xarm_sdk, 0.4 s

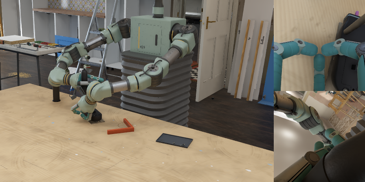R 469 -48 189, -35 93 -4, -93 -35 -3, 28, tips 0 27 135, 13 12 155, -19 10 157. L 555 -92 41, -21 -68 -70, -85 -23 48, 8, tips 0 12 132, 10 -6 132, -10 -6 133. Base. Camera 1760 1157 689, -77 -57 -29, -60 80 3
right.set_servo_cartesian([468.9, -47.7, 189.2, -137.7, 87.2, -27.0])
right.set_gripper_position(170)
right.move_thumb(0.0, 27.1, 134.7)
right.move_index(13.0, 12.2, 154.9)
right.move_middle(-19.0, 10.5, 156.7)
left.set_servo_cartesian([554.9, -91.9, 40.6, 145.9, -32.1, -54.9])
left.set_gripper_position(48)
left.move_thumb(0.0, 12.2, 132.2)
left.move_index(10.3, -5.9, 132.4)
left.move_middle(-10.4, -6.2, 132.6)
base.move(0.0, 0.0, 0.0)

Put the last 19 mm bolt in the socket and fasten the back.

right.set_servo_cartesian([448.5, -74.9, 190.3, -62.3, 77.1, 48.6])
right.set_gripper_position(157)
right.move_thumb(3.0, 35.3, 127.6)
right.move_index(9.2, 6.0, 153.7)
right.move_middle(-15.7, 6.3, 155.7)
left.set_servo_cartesian([556.1, -92.2, 39.7, 145.9, -32.1, -54.9])
left.set_gripper_position(49)
left.move_thumb(0.0, 12.3, 132.3)
left.move_index(10.3, -6.0, 132.3)
left.move_middle(-10.6, -6.2, 131.8)
base.move(0.0, 0.1, 0.0)
